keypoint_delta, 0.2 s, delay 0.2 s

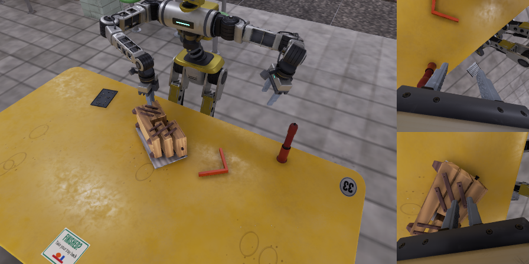R -220 828 974, 0 100 1, 31 -1 95, 18. L 275 685 838, -22 96 16, -16 -20 97, 60. Base. Camera 1008, 0 73 68, 100 0 0

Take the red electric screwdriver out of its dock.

R500499500 L560524471556521477522497472 B500500500
